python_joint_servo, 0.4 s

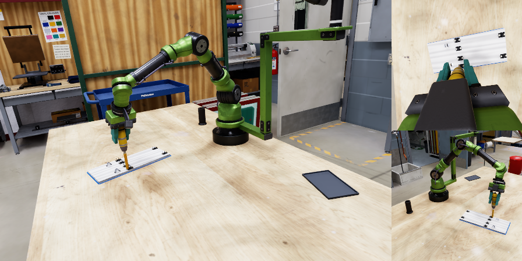R joints -29 38 -23 81 -34 74 72, 500 33 137, 10 -41 -90, -97 -24 0, 34. Camera 621 1013 473, -38 -86 -33, -90 43 -8
arm.servo_j([-0.515, 0.661, -0.400, 1.413, -0.585, 1.292, 1.263])
arm.gripper.move(0.034)

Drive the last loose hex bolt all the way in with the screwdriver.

arm.servo_j([-0.515, 0.658, -0.400, 1.412, -0.586, 1.295, 1.259])
arm.gripper.move(0.000)
